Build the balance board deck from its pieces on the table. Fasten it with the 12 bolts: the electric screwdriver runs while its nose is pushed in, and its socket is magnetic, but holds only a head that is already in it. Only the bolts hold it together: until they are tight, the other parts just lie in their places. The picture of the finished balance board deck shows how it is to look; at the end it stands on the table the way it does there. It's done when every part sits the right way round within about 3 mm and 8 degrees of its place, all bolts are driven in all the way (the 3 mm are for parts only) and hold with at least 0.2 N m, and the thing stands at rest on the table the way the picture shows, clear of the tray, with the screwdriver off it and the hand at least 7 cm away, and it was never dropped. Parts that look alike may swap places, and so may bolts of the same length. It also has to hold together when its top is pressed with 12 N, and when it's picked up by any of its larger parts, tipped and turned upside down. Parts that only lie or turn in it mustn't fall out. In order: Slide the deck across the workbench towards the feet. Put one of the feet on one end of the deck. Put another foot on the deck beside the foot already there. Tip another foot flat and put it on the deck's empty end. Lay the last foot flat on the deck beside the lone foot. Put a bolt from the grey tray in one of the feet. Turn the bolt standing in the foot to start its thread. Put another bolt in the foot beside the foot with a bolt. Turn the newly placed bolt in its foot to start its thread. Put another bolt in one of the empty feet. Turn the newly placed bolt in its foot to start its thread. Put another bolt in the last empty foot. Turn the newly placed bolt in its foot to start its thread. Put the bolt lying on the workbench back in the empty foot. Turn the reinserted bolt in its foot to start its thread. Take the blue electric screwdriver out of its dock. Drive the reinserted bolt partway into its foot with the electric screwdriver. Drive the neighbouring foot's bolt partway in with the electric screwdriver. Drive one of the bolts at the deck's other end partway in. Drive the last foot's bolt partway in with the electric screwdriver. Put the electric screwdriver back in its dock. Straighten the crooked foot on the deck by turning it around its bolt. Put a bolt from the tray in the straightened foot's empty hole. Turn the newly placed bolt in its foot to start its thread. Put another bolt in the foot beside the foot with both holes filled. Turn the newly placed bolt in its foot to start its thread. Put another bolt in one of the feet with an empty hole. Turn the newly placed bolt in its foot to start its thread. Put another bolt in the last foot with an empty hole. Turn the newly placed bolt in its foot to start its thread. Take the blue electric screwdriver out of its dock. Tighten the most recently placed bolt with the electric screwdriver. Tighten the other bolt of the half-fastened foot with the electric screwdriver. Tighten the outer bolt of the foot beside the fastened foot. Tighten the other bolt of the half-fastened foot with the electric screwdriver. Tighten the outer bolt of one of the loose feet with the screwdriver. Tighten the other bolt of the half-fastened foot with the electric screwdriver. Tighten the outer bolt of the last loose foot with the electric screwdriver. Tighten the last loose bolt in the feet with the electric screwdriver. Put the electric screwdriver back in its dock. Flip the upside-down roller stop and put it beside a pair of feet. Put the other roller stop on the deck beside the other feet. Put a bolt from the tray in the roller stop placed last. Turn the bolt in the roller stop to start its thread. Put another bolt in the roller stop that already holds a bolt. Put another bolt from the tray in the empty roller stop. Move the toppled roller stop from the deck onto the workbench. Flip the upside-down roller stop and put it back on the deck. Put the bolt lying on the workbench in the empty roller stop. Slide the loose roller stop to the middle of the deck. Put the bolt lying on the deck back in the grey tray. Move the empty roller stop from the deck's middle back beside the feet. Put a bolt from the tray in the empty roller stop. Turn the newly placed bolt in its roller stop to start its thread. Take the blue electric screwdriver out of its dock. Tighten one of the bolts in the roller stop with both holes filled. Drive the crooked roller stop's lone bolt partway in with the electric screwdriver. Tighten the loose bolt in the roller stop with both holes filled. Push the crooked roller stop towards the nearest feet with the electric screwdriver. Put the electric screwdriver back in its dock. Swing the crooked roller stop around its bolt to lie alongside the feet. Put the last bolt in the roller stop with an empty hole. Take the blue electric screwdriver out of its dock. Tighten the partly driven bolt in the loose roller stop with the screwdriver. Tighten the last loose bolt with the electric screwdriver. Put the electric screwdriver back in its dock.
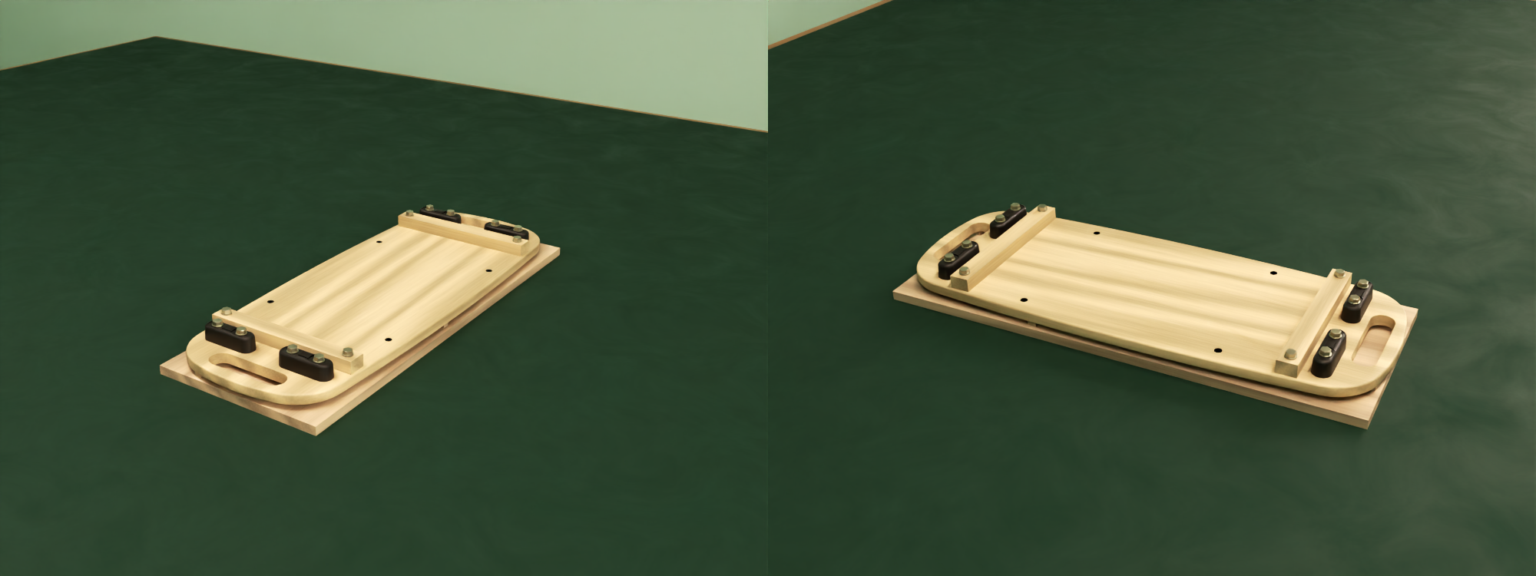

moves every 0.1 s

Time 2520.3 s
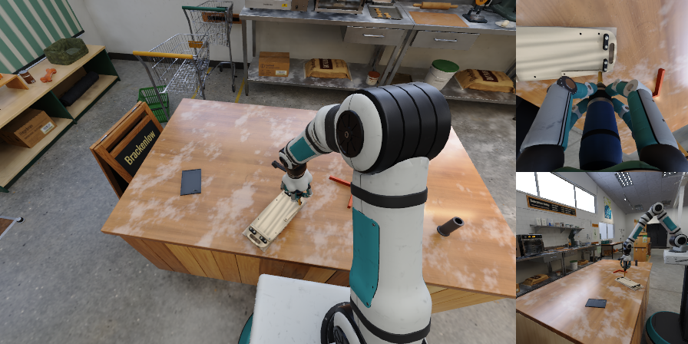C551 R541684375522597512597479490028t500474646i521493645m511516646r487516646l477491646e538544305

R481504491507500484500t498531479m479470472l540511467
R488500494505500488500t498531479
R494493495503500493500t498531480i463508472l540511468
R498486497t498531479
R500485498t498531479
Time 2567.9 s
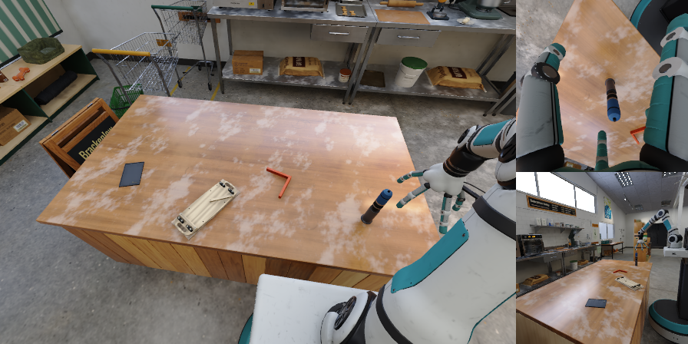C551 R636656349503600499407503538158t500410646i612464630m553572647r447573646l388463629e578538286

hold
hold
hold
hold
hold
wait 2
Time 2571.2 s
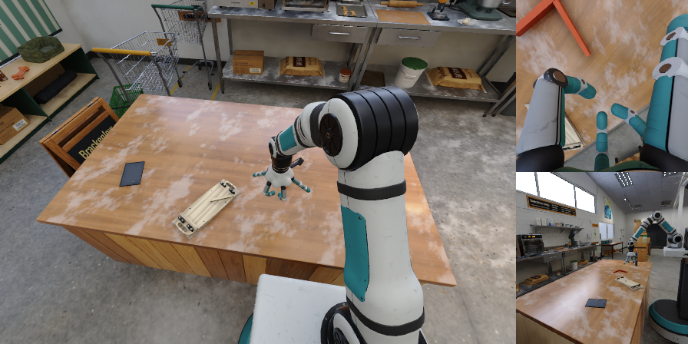C551 R518688377501600499469500405031t500474633i612464630m513518632r487518632l388463629e536549310

R453519510501482501500t500506500
R452518510500481501500t500499499m498497498r502497498
R452518510500481501500t500503496i497501503m496494496r504494496l503501503
R453519510501482501500t500501500i500500499m501501500r500500501l500500499
R453520511501482502500m502502502r499502502
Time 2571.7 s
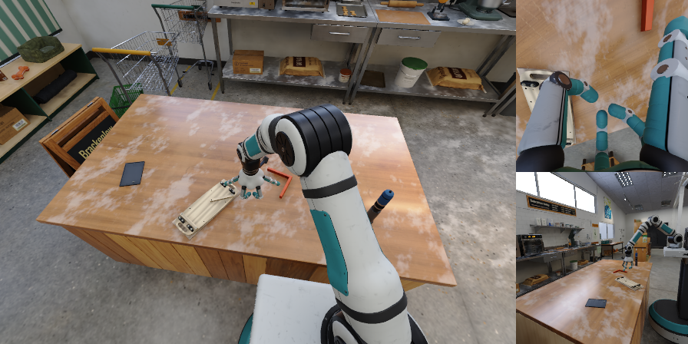C551 R491699383501600500503500400024t500478631i610464631m511515630r489515631l390464631e522561318

R453519512500481502500
R454518512500483501500i504499496l496499496
R455517510501486501500i504499496l496499496
R460515508501490501500
R467511507i504498496
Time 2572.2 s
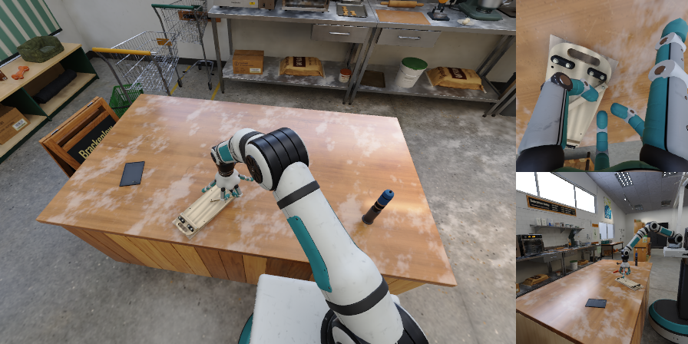C551 R467709389500600500529499404028t500478632i609465632m513517633r487518633l390464632e510578322

R475507505
R485503503
R492501501
hold
hold
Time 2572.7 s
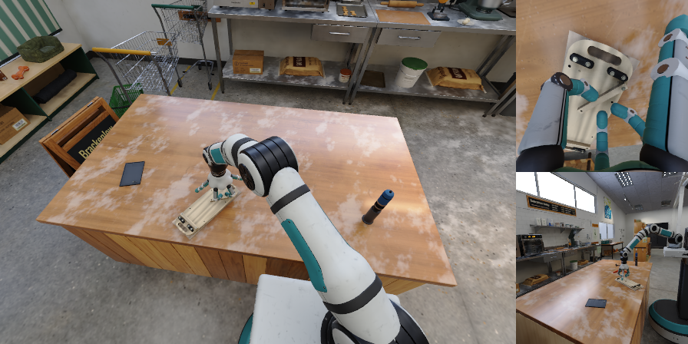C551 R461711390500600500529500404028t500478632i612464630m513517633r487518633l390464632e506584323

hold
hold
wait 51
R499502496500500501500
R496508491499501504500
R495511489499501504500
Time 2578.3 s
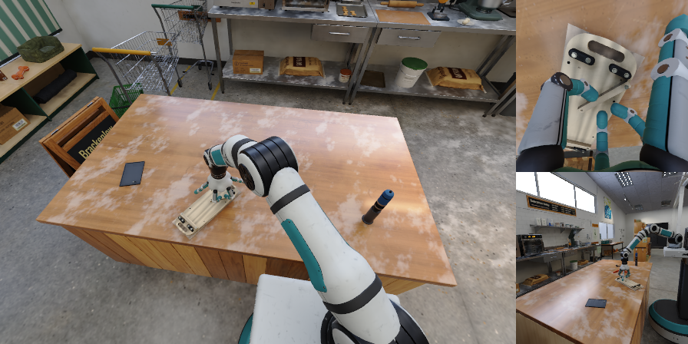C551 R460713388496600499528500404028t500478632i612464630m513517633r487518633l391464632e506584323

R497511492
R499510495500500502500
R500509498
R501506499
R501502499
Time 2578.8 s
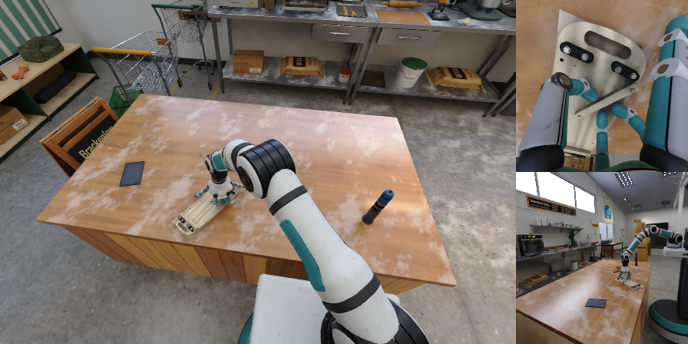C551 R459718386494600499528500404028t500478632i612464630m513517633r487518633l391464632e505587324

hold
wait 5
Rt500503500i501500499m498498500r501498500l497499497
Rt500505500m497496500r503496500
Rm497496500
Rt500504500m497496500r503496500
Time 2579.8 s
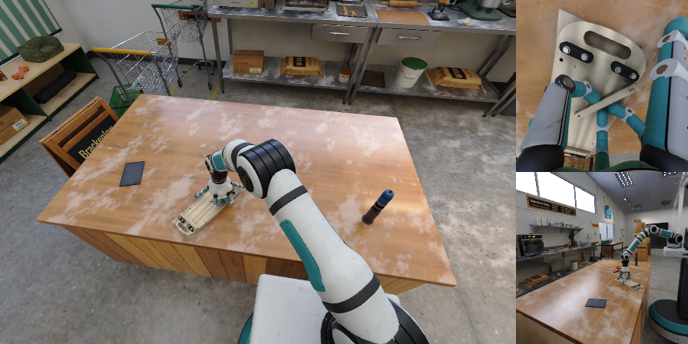C551 R459718386494600499528500404019t500482632i611464631m510514633r490514633l391464632e505587324

Rt500504500m497496500r503496500
Rt500504500m497496500r503496500
Rt500505501m497496500r503496500
Rt500500499m499499499r500499499
Rt500502498i501500499m499498498r501498498l498499498
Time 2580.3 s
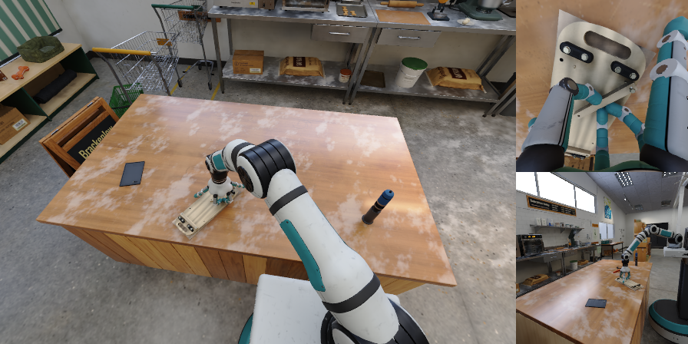C551 R459718386494600499528500404011t500486633i611464631m508511634r492511634l391464632e505587324

Rt500503496i497501502m498496496r502497496l501501501
Ri494502505m498497497l505502504
Ri494502505r502497498l506502505
Ri496501503l505501504
Ri498501502l503501502
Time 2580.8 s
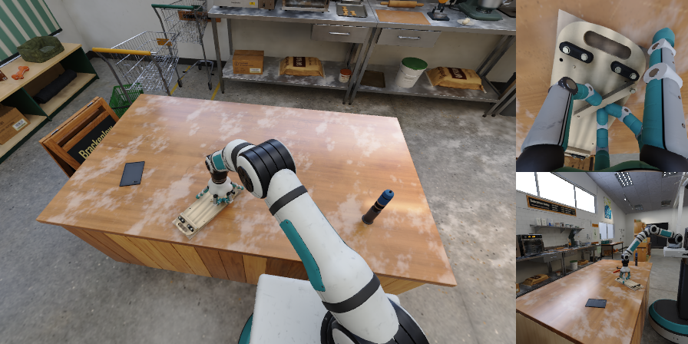C551 R459718386494600499528500404010t500486632i601467639m507511633r493511632l398467639e505587324

Ri498500501
Rr501497498
Rm499496498l502501501
Ri497501502l504501502
Ri496502502
Rl505501503
Ri497501502l505502503
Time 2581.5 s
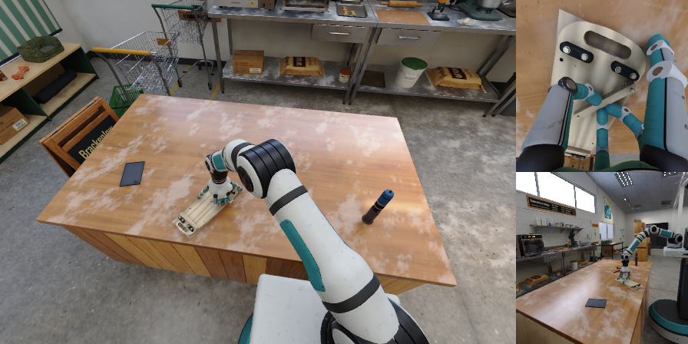C551 R459718386494600499528500404010t500486632i595469642m507511633r493511632l403469642e505587324

Ri496501502
Ri496501502
R501498499i498501501m499496497
R501497499500501499500i497501501
R501497501500505499500
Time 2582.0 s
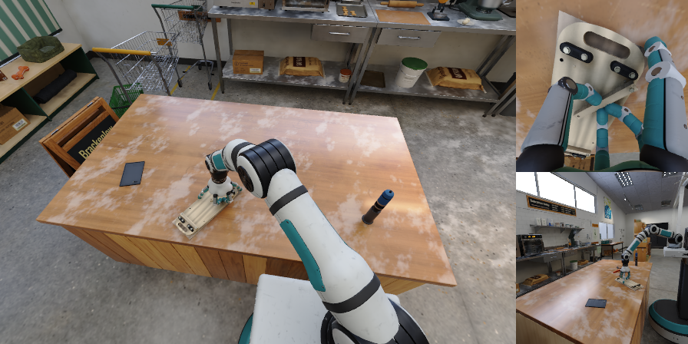C551 R459717386495600499526500403010t500486632i592470644m507510633r493511632l406470643e505587324

R501498503500508500500t500504498i497501501
R500499503500511500500i498501501l502500501
R500499503500512500500l502500501
R500499504500512500500r500497498
R500498505500512500500
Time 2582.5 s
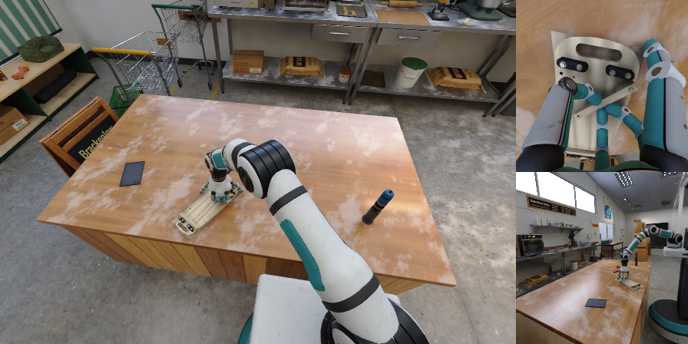C551 R459717389495600500506500400010t500486632i590470645m507511633r493511632l408470644e505588324

R500499504500512500500
R501500503500512500500
R501499503500512500500
R501498503500511501500
hold
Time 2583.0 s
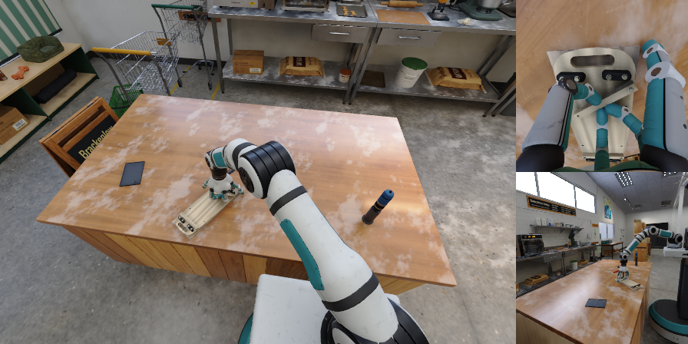C551 R459717391494600501485500401010t500486632i590471645m507511632r493511632l408470644e505589325

R501499500501502500500
R501499499m500496497
hold
Rr500497499
Rt500504497m500496498
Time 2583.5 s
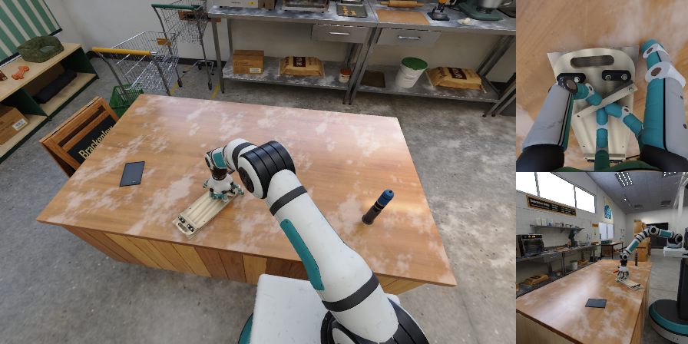C551 R459717391495600501484500401010t500486632i590471645m507511632r493511632l408470644e505589325

hold
hold
hold
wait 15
Rm501495498
hold
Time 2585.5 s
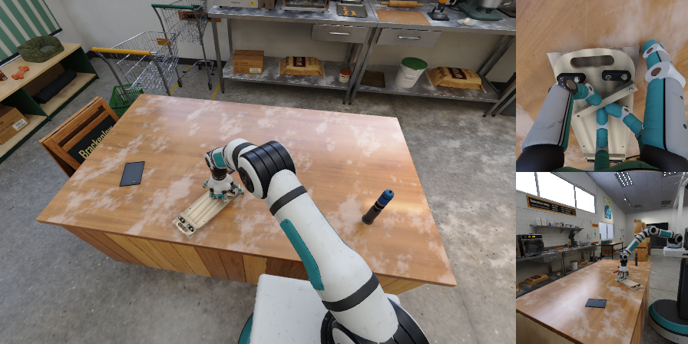C551 R459717391495600501484501401010t500486632i590471645m507511633r493511633l408470644e505589325

hold
hold
hold
hold
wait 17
Rm500496497
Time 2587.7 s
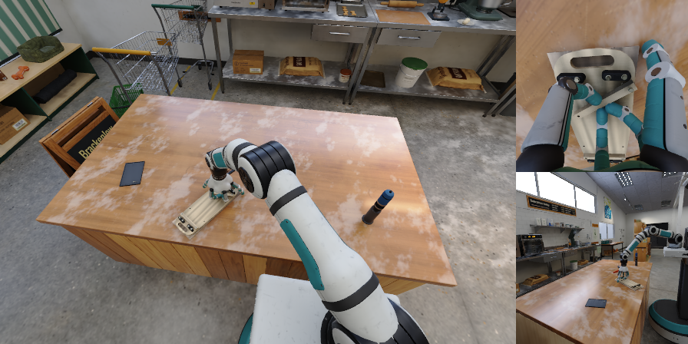C551 R459717391495600501484501401011t500486632i590471645m508510633r492510633l408470644e505589325

hold
hold
hold
hold
R501499499500501500500
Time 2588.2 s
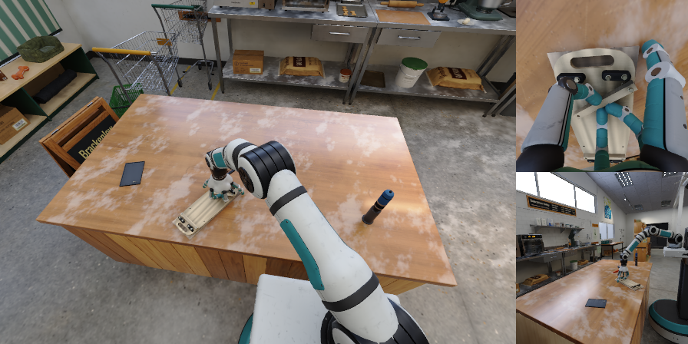C551 R459717391495600501484501401011t500486632i590471645m508510633r492510633l408470644e505589325

R501499501500506500500
R501498503500510500500
R502498504500512500500
R502499504500513500500
R502499504500513500500
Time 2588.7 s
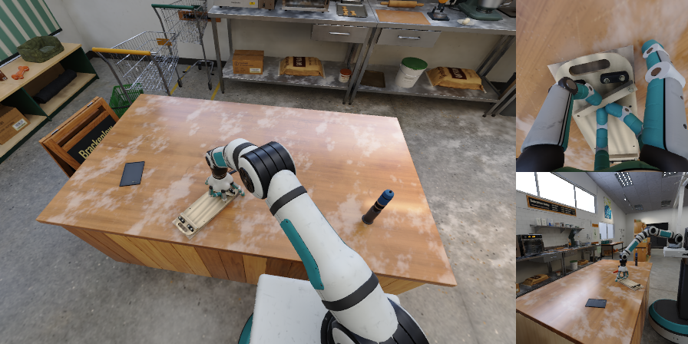C551 R459718393495600502467500406011t500486632i590471645m508510633r492510633l408470644e505590325

R503498504500512500500
R503498504500512500500
R503499503500513500500
R503499503500512500500
R504498503501511500500
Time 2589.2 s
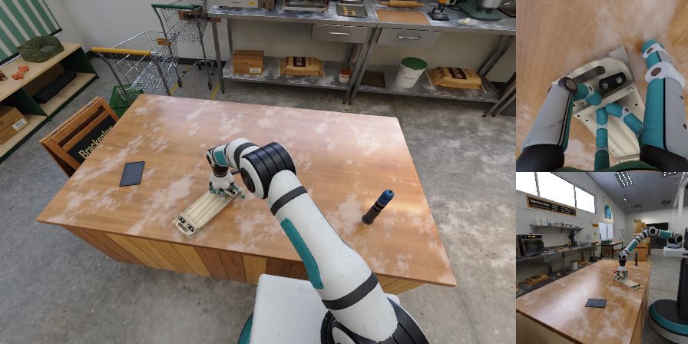C551 R460717396496600503446500416011t500486632i590471645m508510632r492510633l408470644e506592326

R503498502501509500500
R503498502500508500500
R503499501500507500500
R503499501500505501500
hold
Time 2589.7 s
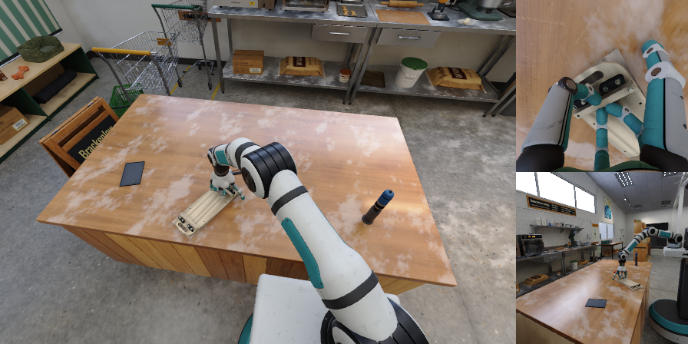C551 R461717397496600504435500424011t500486632i590471645m508510632r492510633l408470644e507592327

R501499499500501500500
Rm500496498
hold
R501498499
Rt500505496
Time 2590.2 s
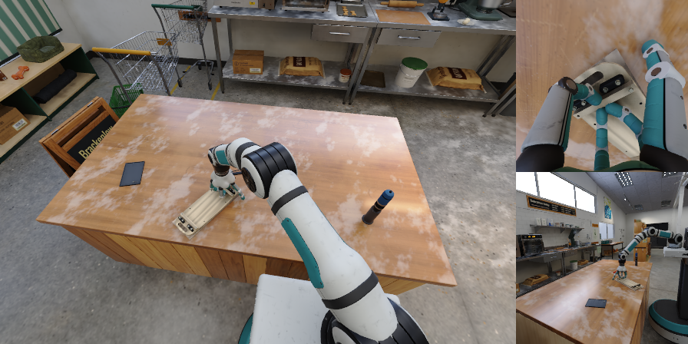C551 R461717397496600504434500425011t500486632i590471645m508510633r492510633l408470644e506592327

hold
hold
hold
hold
hold
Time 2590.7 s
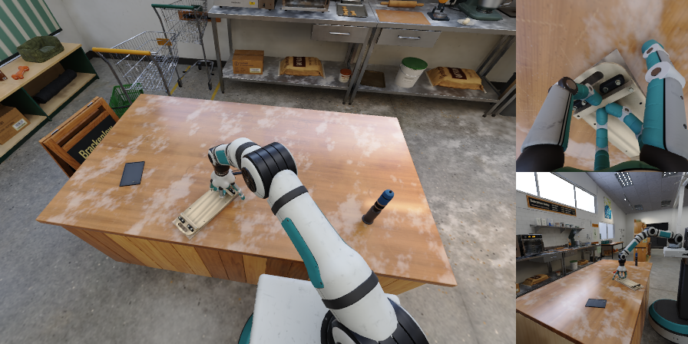C551 R461717397496600504434500425011t500486632i590471645m508511633r492511633l408470644e507592327

Rr501497498
hold
Rm499496498
hold
hold
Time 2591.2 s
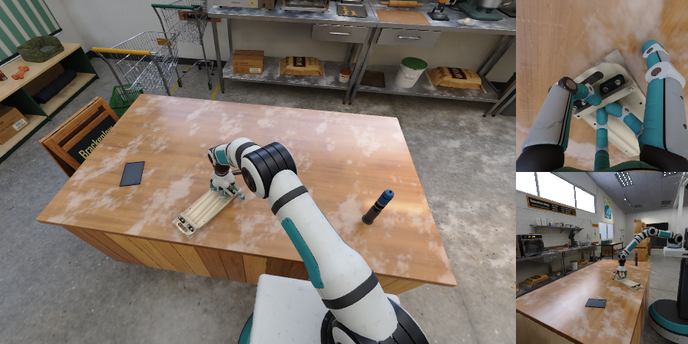C551 R461717397496600504434500425011t500486632i590471645m508511633r492511633l408470644e507592327

hold
hold
hold
hold
hold
hold
hold
hold
Rt500504497
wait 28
R501499499
hold
R501500499
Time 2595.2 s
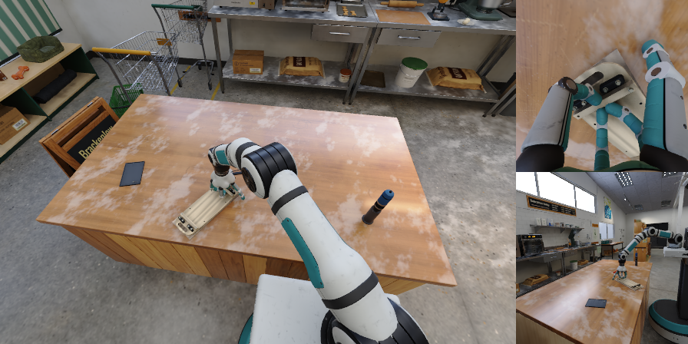C551 R461717398496600504434500425011t500486632i590471645m508510633r492511633l408470644e507592327

R501501499
hold
R501501499
hold
R501501499
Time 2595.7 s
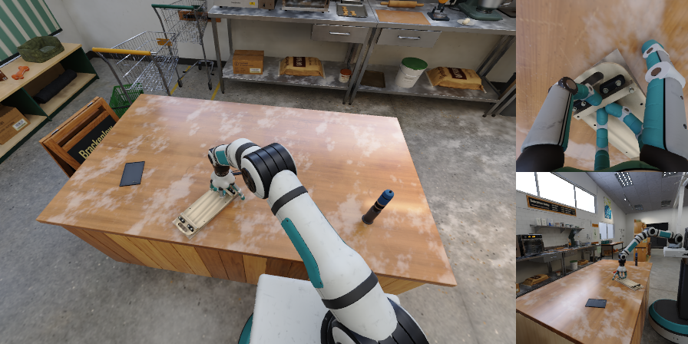C551 R461718398496600504434500425011t500486632i590471645m508511633r493511633l408470644e506592327

Rr501497498
hold
hold
hold
Rt500503498m499497498
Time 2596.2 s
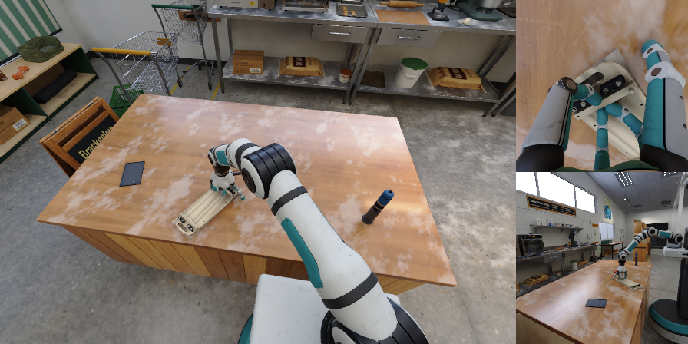C551 R461718398496600504434500425011t500486632i590471645m508511633r493511633l408470644e506593327

Rt500501499m500499499r500499499
Rt500499500m501500500r499500500
Rm501501500r500501500
Rt500498500r499501500
Rm501501500r499501500
Rt500497500m502502500r498502500
Rt500497500m502503500r498503500
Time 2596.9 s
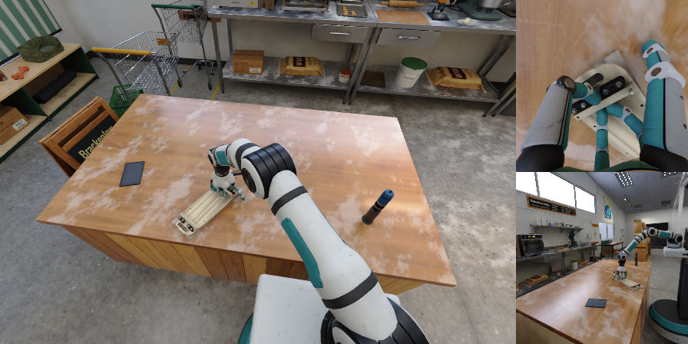C551 R461718398496600503434500425014t500484632i590471645m509512633r492512632l408470644e506593327

Rt500498500
Ri509497495m502503500r498502500l492497495
Rt500499501i513496492l488496492
R500494499i513496492m501501500r499501500l487496492
R500487499i513496491r499501500l488496491
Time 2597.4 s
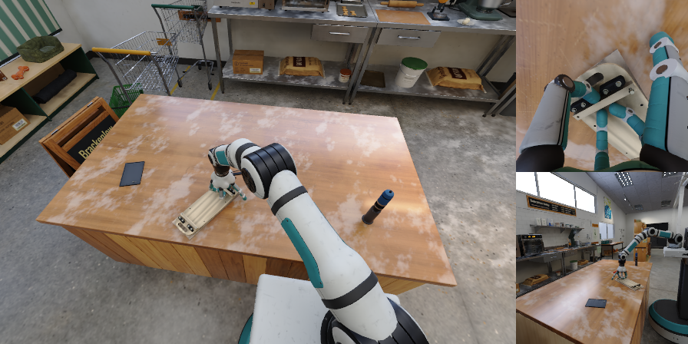C551 R461718398496600504434500425021t500481632i600468639m511516633r489515632l398467638e506592327

R500484499500503500500t500497500i509497493m502502500r498503500l490497492
R501484499500507500500t500497500i508497494l495498495
R501487500499518500500i506498495l496499497
R502490501498530500500l496499496
R503492502497537499500
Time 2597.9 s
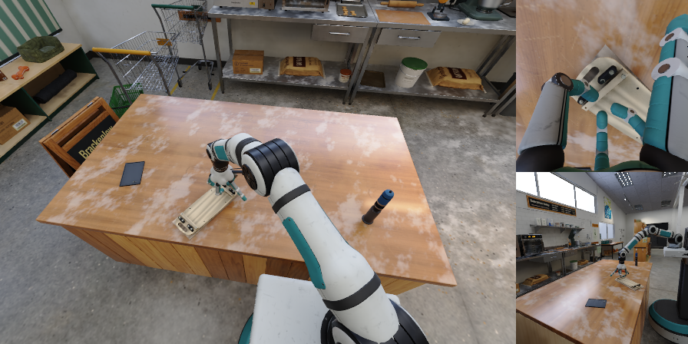C551 R461711398497600503416499445027t500478633i611464631m513517633r487518632l391465633e507588326

R503491503497539499500i502499498l496499497
R502492502498536499500
R501493501499531499500
R501494500499523499500i501500499
R501496499499514499500
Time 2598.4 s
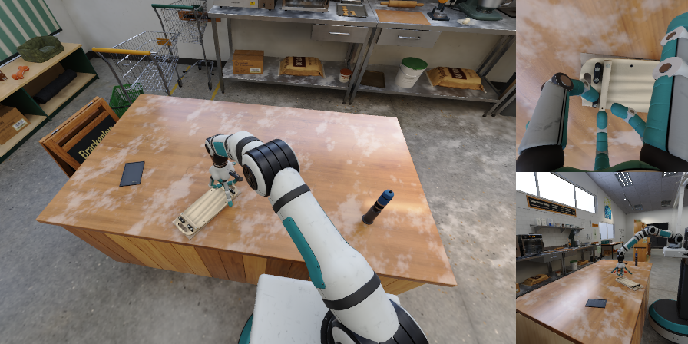C551 R462708399500600501400500500028t500478633i613463629m513517633r487518633l388464630e507589326

R501497499500507500500
Ri502499498
hold
R501499499i502499498
hold
